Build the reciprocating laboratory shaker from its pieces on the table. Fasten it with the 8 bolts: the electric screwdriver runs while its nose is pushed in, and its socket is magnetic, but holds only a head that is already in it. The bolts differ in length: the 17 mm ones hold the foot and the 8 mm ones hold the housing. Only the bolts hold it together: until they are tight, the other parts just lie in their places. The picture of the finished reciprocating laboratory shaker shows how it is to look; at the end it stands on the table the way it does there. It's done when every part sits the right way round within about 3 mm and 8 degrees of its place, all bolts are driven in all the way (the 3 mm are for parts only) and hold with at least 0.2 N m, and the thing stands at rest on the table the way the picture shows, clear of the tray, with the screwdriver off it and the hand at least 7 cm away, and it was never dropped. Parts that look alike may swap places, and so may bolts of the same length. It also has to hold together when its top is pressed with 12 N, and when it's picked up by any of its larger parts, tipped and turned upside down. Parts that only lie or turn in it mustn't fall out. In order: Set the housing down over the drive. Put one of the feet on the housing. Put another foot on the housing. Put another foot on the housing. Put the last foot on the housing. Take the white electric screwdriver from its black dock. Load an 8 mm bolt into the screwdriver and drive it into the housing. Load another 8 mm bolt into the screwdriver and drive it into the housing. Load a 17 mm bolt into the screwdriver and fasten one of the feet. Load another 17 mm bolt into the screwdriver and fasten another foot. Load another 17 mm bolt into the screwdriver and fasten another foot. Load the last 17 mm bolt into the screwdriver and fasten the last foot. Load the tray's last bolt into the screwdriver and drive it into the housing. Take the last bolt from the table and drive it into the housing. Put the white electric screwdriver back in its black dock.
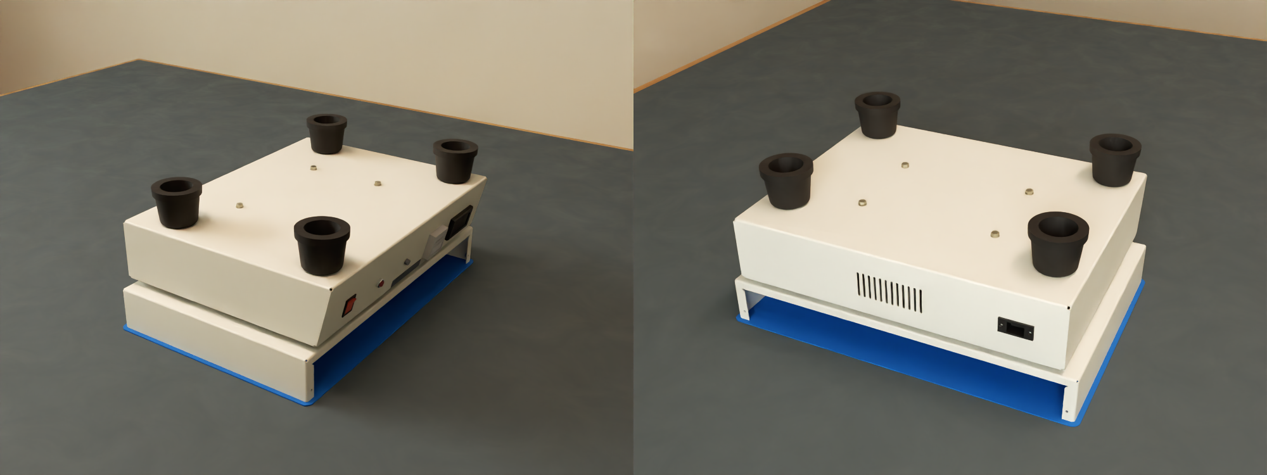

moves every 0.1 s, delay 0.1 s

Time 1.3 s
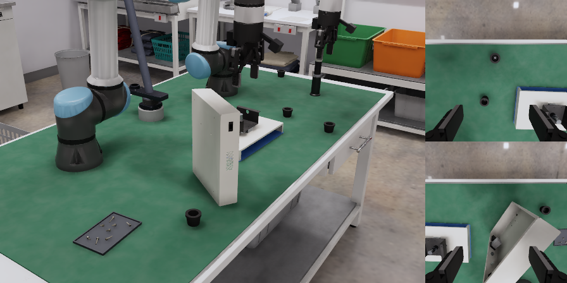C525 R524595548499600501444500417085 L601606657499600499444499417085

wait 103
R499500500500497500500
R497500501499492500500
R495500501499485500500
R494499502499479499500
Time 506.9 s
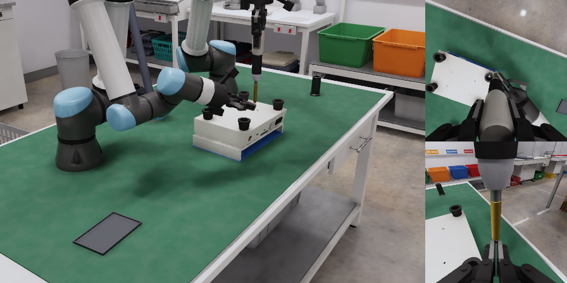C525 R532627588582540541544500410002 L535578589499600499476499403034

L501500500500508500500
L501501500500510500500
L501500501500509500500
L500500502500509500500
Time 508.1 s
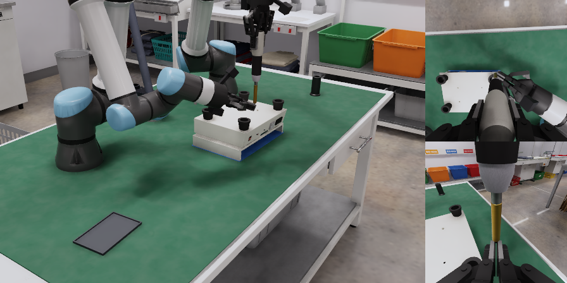C525 R532627588582540540544500410002 L535579589499600500439499421034

L503500502499510500500
L501499503499510500500
L499499503500509499500
L497499502500509499500
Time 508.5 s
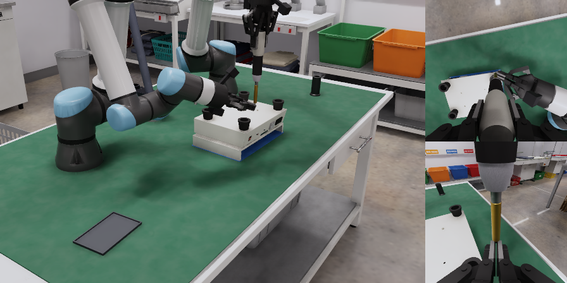C525 R532627588582540541544500410002 L536579590498600499428498431034

L497500501501508500500
L499500499501501500500
L500499498501491500500
L501499498501474501500
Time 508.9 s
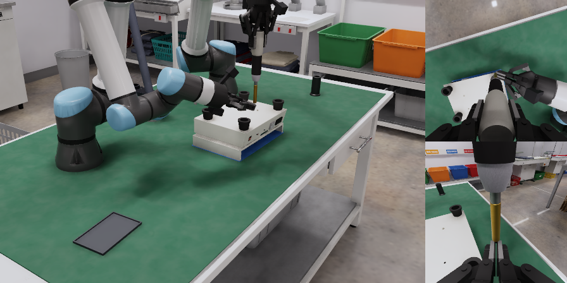C525 R532627588582540541544500410002 L535579589499600499425499434034

L501500499500461500500
L500500500499456500500
L500499500499455500500
L500499500500454500500
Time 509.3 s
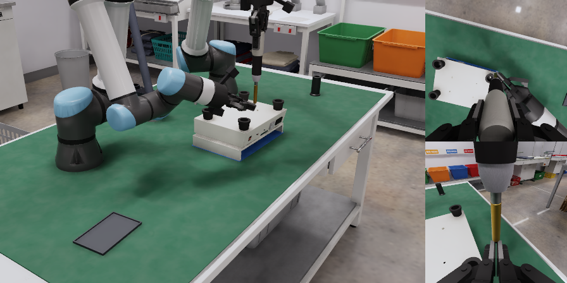C525 R532627588582540541544500410002 L535579589499600499473499404034

L500499500500455500500
L500500500500471500500
L500500500500493500500
L500501500500504500500
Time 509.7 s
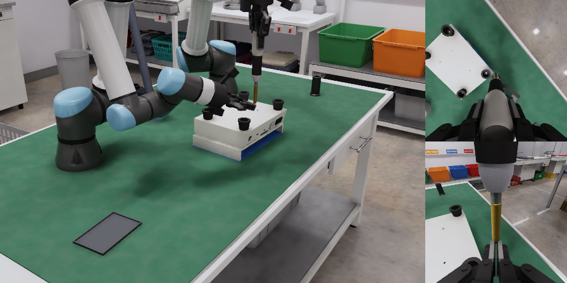C525 R532627588582540541544500410002 L535579589500600499524499403034

L500501500500504500500
L500501500500502500500
hold
hold
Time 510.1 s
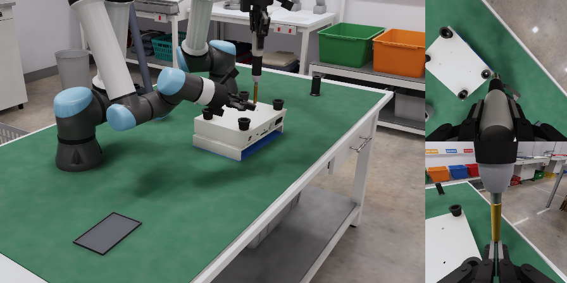C525 R532628588582541540544500410002 L535579589500600499520499402034

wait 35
R500499500500500499514
hold
hold
hold
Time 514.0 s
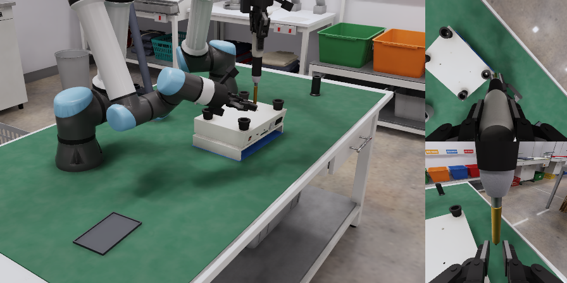C525 R532627588582540540544500410020 L535580589500600499520499402034

hold
hold
R499500499
R496498497
R492496495500500501500
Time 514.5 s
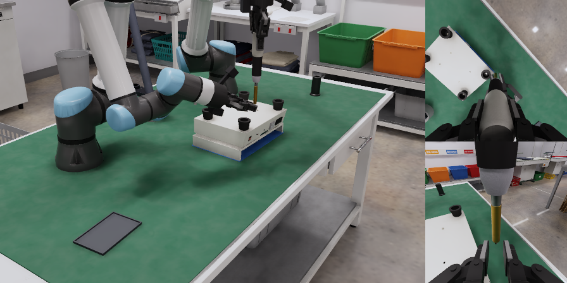C525 R532627587582540540544500410020 L535580589500600499520499402034

R487493491500501503500 L500498500
R482490485501502505540 L500497501
R480488476502504510540 L499497504
R480486468503506517540 L498498509
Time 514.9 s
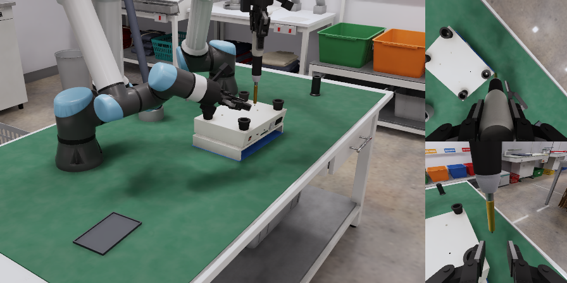C525 R525624582581544539542504409047 L535579589500600499520499402034

R481485464504509523524 L495502517
R479484462504511526500 L492508525
R475485464503513528500 L490516532
R469486467502515529500 L489523538
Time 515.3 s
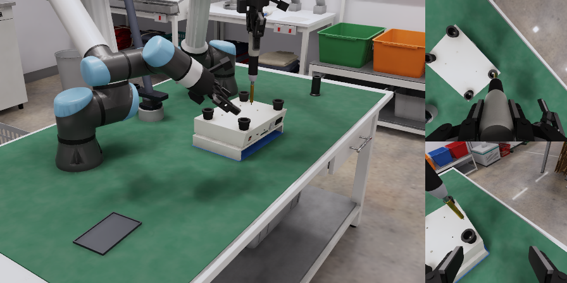C525 R516618566568565533525522406085 L533582598500600499519499402034

R463488472501517528500 L488525538500500499500
R458489476499518527500 L489525534
R455490479498518526500 L492522525
R453490481497518526500 L496518517
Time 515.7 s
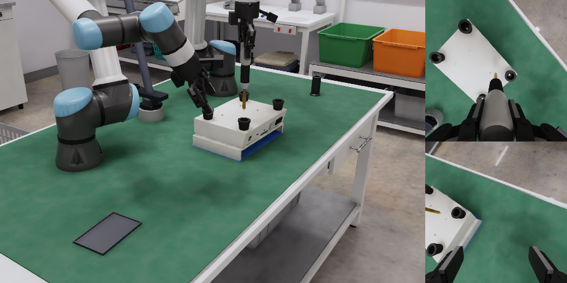C525 R499612554544587520491527404085 L528594613501600498519498402034

R452490482496519525500 L499513509
R454489483495520524500 L500507503
R459491485494518521500 L500502500
R466493487494514517500
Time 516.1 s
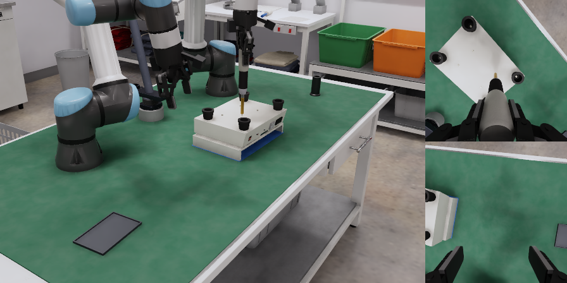C525 R479608547516598507457513411085 L527599617501600499519499402034

R476495491495510513500
R485497494497507509500
R493499497
hold
